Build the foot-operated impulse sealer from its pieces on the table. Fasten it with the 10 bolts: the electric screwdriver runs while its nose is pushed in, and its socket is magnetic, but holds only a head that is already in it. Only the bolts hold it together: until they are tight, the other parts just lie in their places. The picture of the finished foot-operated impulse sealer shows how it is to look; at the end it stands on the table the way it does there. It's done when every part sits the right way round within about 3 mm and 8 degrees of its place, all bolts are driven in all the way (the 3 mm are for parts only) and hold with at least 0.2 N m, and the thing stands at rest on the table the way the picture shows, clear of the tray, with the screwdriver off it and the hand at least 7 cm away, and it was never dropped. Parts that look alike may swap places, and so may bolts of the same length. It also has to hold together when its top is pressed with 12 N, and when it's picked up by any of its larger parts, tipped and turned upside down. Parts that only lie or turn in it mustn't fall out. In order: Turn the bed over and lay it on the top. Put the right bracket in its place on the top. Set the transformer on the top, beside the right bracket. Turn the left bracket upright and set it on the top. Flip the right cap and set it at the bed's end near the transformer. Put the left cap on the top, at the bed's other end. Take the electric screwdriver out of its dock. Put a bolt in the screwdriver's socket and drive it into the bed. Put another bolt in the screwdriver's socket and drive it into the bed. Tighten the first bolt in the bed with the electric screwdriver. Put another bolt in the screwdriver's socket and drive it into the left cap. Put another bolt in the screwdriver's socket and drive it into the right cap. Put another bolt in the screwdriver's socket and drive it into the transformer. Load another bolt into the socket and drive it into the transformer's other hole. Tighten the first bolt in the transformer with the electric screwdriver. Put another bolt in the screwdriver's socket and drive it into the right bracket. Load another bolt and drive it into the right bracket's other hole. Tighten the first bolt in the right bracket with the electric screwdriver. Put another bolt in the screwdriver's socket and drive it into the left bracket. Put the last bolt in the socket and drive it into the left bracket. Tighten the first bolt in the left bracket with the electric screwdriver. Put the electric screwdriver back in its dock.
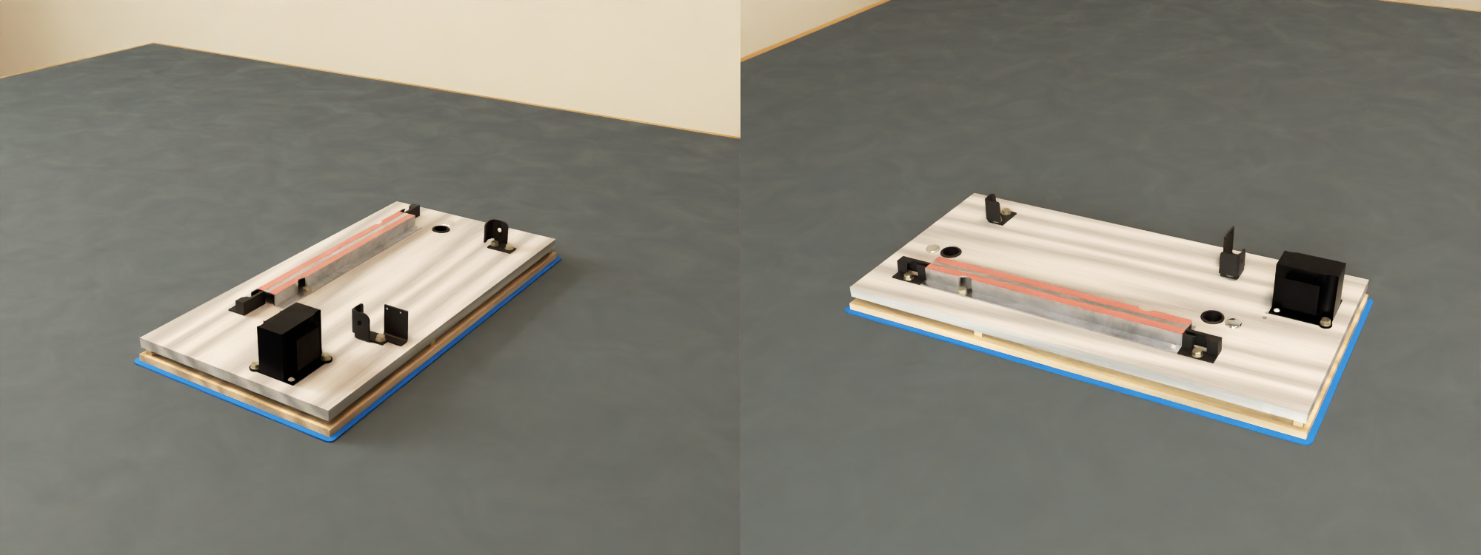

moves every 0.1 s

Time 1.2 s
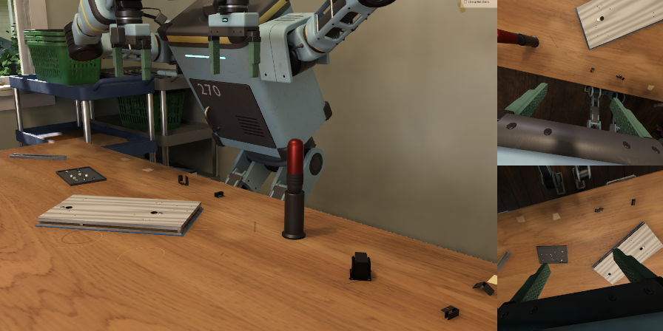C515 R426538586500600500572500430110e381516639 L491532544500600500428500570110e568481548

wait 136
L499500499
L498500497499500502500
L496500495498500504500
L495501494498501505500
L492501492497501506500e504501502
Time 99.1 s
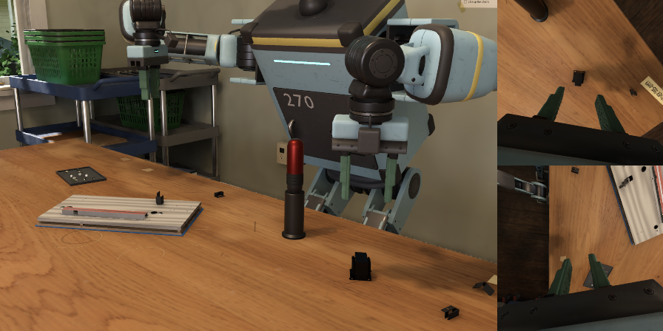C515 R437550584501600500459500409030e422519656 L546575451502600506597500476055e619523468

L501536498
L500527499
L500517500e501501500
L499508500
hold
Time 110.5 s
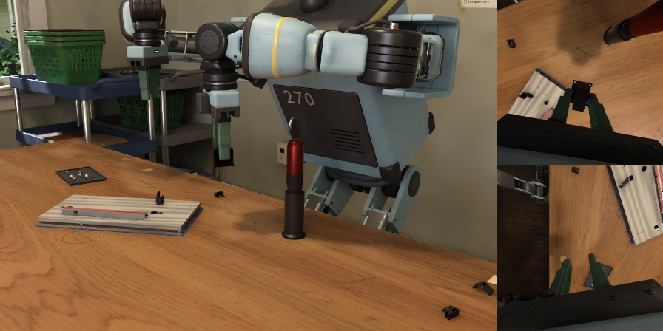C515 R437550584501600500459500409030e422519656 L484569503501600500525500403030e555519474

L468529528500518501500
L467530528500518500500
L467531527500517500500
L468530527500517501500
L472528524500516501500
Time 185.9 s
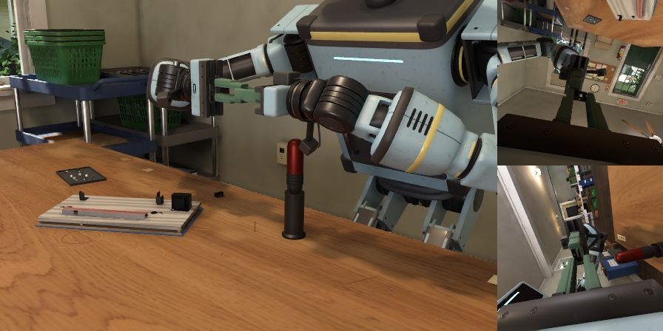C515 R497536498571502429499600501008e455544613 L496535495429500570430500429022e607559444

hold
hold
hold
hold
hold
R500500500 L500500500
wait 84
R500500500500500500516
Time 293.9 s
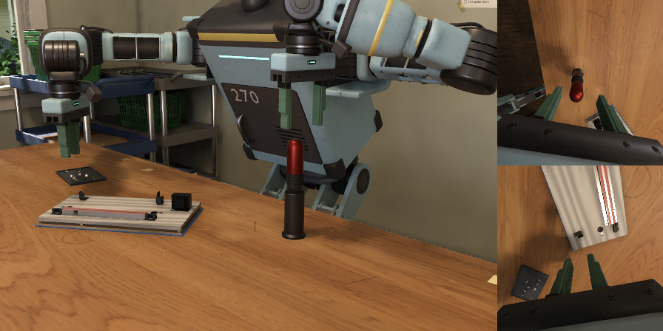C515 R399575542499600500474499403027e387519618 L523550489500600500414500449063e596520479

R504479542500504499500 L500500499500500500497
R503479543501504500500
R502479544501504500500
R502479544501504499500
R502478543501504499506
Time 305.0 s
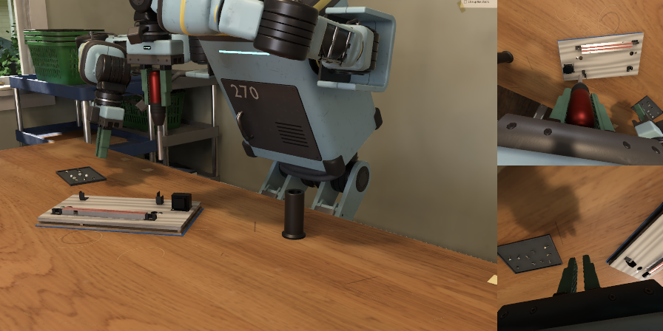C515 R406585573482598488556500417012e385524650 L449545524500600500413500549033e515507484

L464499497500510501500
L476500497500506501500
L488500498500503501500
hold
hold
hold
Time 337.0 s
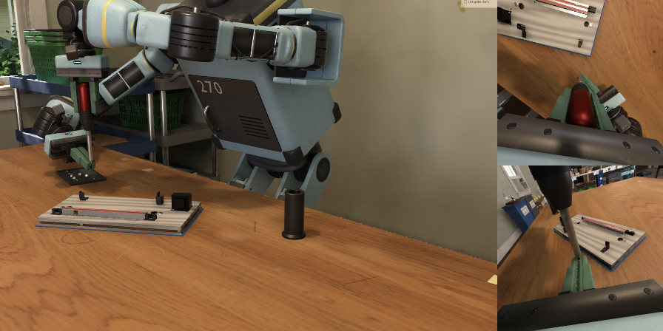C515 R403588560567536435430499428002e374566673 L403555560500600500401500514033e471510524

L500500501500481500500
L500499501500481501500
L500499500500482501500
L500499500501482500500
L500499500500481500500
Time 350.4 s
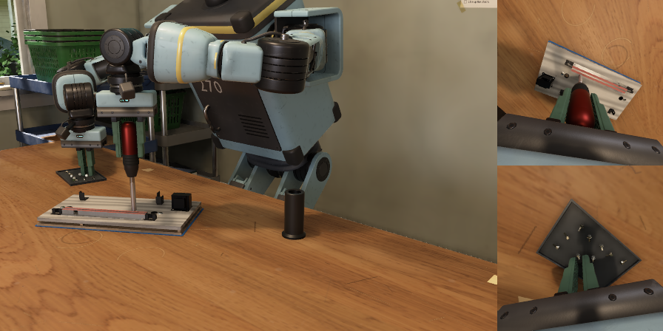C515 R388605600501600509400500509010e364546668 L439570512500600500400500499033e514523498

R500501500 L500502500
hold
hold
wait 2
Re503510501 Le500508500
hold
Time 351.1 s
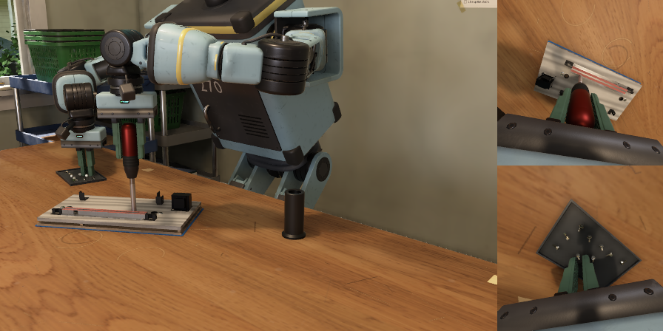C515 R388605600501600509400500509010e365547669 L439570512500600500400500499033e514524498

hold
hold
hold
hold
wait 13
R500500500500500500497 L500500500
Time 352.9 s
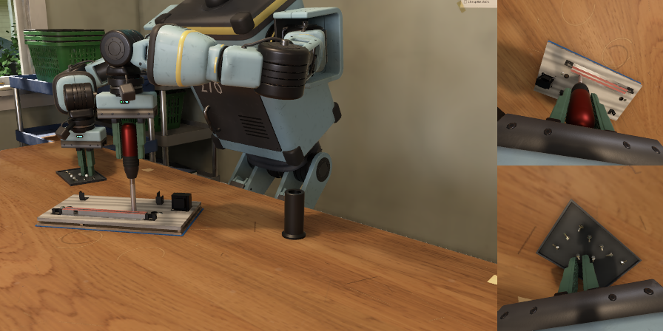C515 R388605600501600509400500509008e365548669 L439570512500600500400500499033e514525498

L500501500
R500500500500500500497 L500503500
L500505500
L500506500
hold
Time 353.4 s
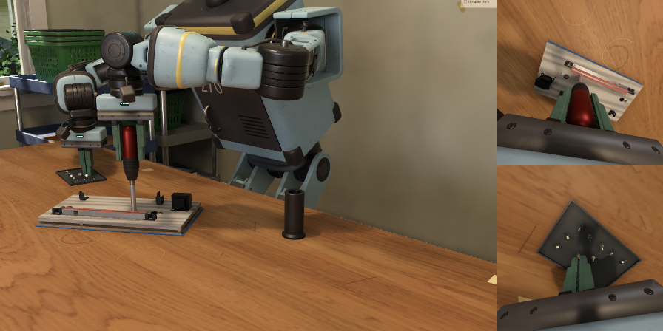C515 R388605600501600509400500509002e365548669 L439571512500600500400500499033e514526498

hold
R500500500500500500504 L501504500
hold
L500503501
hold
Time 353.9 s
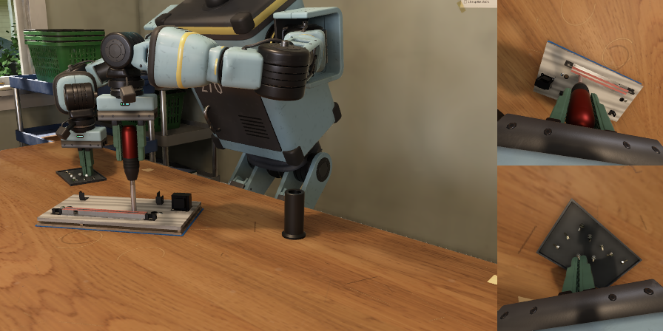C515 R388605600501600509400500509002e365548669 L439571512500600499400500499033e514526498

hold
L500504500
hold
hold
hold
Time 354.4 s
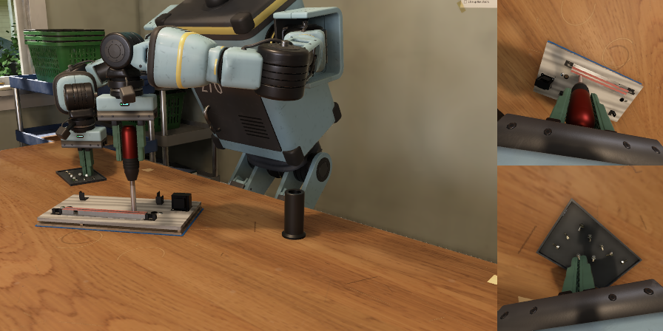C515 R388605600501600509400500509002e365548669 L439572512500600500400500499033e514526498

hold
hold
hold
hold
hold
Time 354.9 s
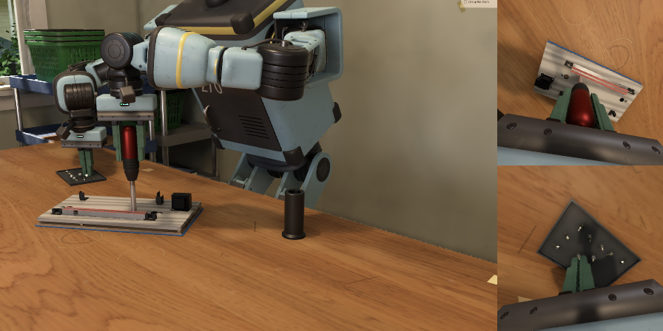C515 R388605600501600509400500509002e365548669 L439572512500600500400500499033e514526498

Re508519502 Le500516502
hold
hold
hold
hold
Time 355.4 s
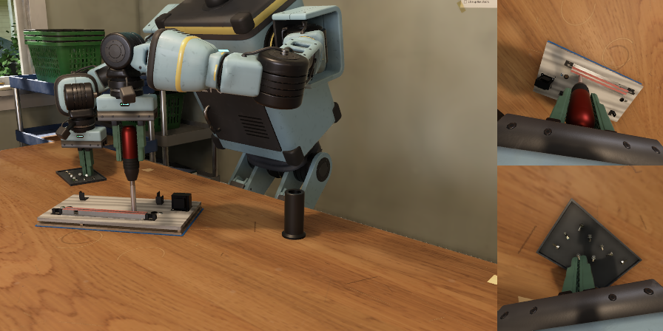C515 R388605600501600509400500509002e367553669 L439572512500600500400500499033e514529499

hold
hold
hold
hold
hold
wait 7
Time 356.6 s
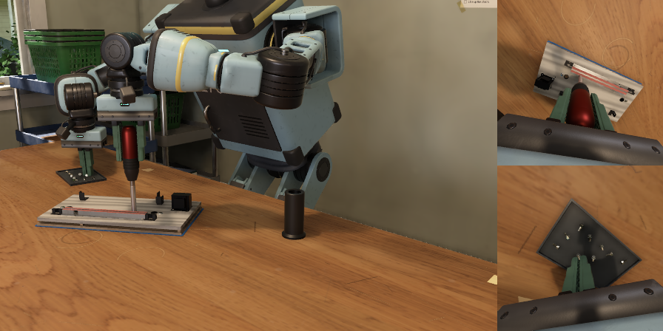C515 R388605600501600509400500509002e367553669 L439572512500600500400500499033e514529499

hold
hold
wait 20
R500493499499500499500 L500499500
R501483497498499498500 L500494500
R504482490494494494500 L498486504501501500500
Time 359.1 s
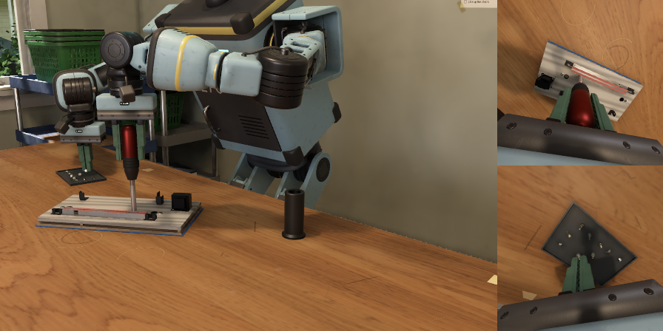C515 R388600599503600506400502507002e366552670 L439571512500600500400500499033e514529499

R508489482488489489500 L494476509500504500500e491485501
R510495477483486486500 L485475520500509500500e482477503
R510496475481485485500 L476479532500514500500
R509495475480486486500 L472481539500517500500e465482512
R510493475479487488500 L471481540500517500500e465477515
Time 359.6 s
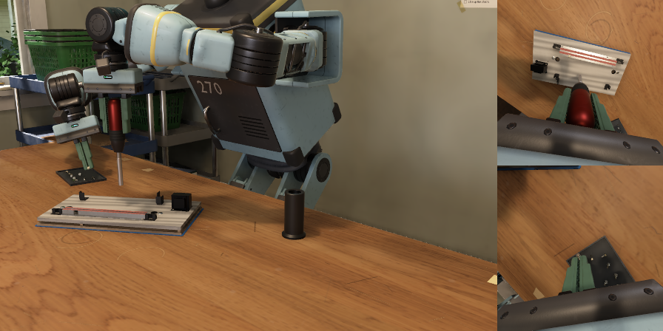C515 R394597586529593479406524477002e367553673 L428559526500600500402500521033e502520502

R510494476478487489500 L471483539500517500500
R509494476477487489500 L470483539500517501500
R509493475476488490500 L470484539500517501500
R510492475476489491500 L471484539500518500500
R509491476475490492500 L472485539500517500500
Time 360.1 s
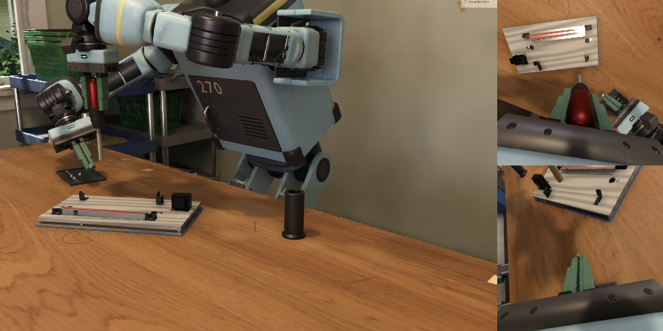C515 R399593573553570452420524445002e370560676 L412550548500600500415500552033e482512514

R508491476474491493500 L473487538500516500500e471480530
R508492477474492494500 L477496530500512500500e479481525
R507492477475493495500 L483507519
R506494482480495496500 L491511509
R504493486484497497500 L497504502500500501500
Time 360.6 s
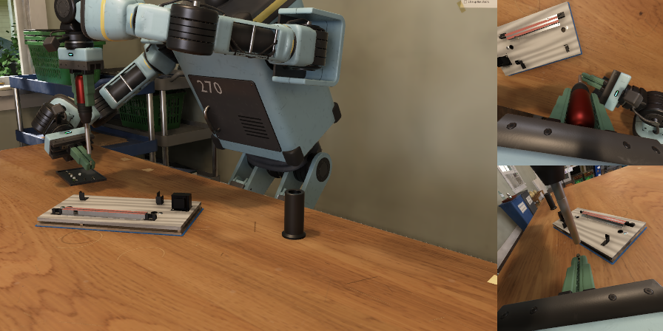C515 R402588561566540436429503429002e377570673 L402551559500600500422500563033e471507526

R503497493491498498500
hold
L500499500
hold
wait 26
L500500501
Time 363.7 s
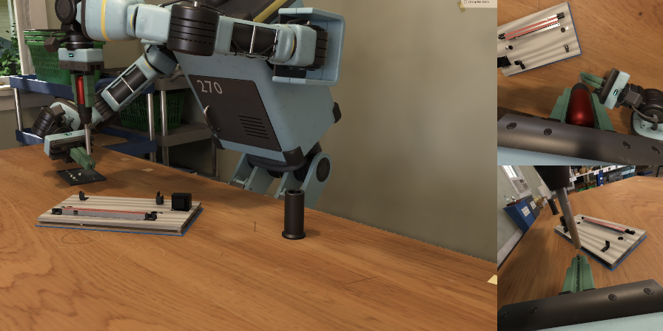C515 R403588560567535435430501428002e379573672 L402551559500600500422500563033e471507525

L501502501
L501504501
L501504501
L501502501
L501501501
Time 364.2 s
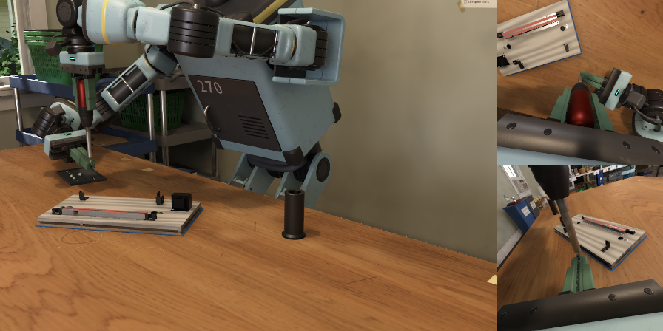C515 R403588560567535435430501428002e379573672 L403553560500600500422500563033e471509525

L501502501
L501502501
L500501500
L500501500
hold
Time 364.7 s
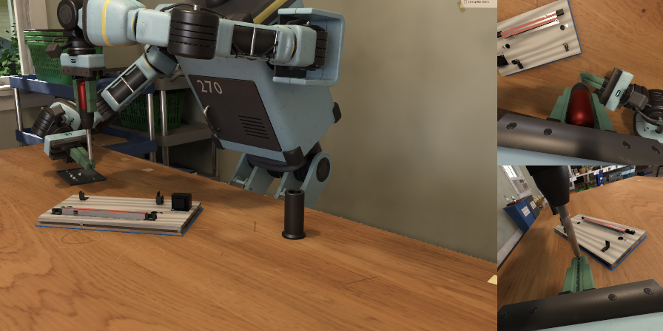C515 R403588560567535435430501428002e379573672 L403554560500600500422500563033e471509525

L500500500
L500500500
hold
L500500500
L500500500
L500501500
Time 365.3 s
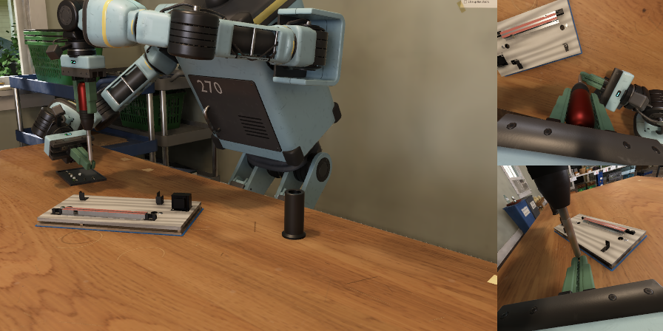C515 R403588560567535435430501428002e379573672 L403555560500600500422500563033e471510525

hold
hold
L500499500
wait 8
L500500500
hold
hold
L501500500
hold
L501500501
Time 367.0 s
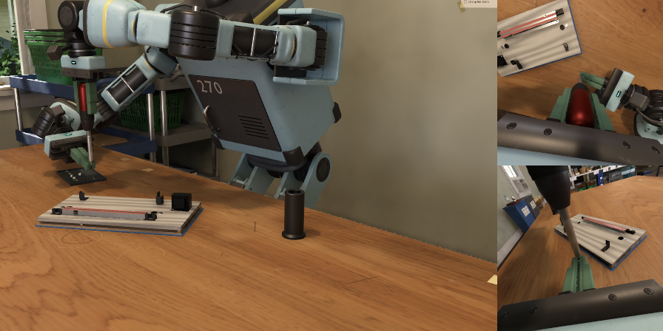C515 R403588560567536435430501428002e379573672 L403555560500600500422500563033e471510524

L500499501
L499499501
hold
L499500500
hold
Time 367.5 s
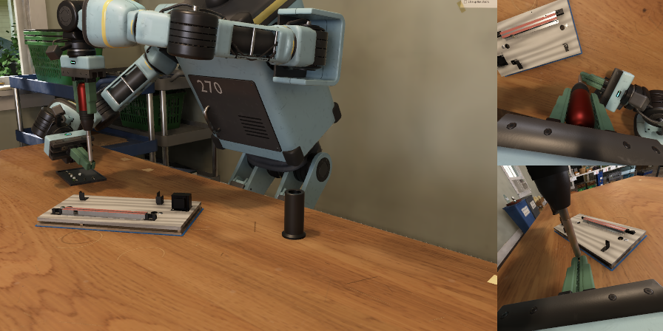C515 R403588560567536435430501428002e379573672 L403555560500600500422500563033e471510525

L500500500500496500500
L501500500500488501500
L501500500500483501500
L500500500500481500500
L500500500500481500500
